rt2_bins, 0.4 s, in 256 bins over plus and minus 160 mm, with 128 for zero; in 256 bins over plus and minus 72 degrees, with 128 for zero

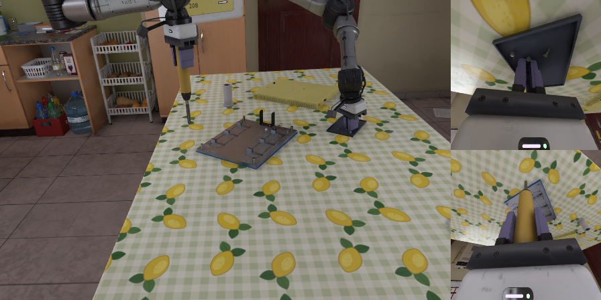R 480 -270 323, 0 0 -100, -99 -12 0, 31. L 571 301 18, 0 17 -99, -100 2 0, 6. Base. Camera 1434 -613 571, -80 38 -47, 46 89 -6

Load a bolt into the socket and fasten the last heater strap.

0 128 128 128 128 128 128 255 128 128 128 128 128 128 255 128 128 128
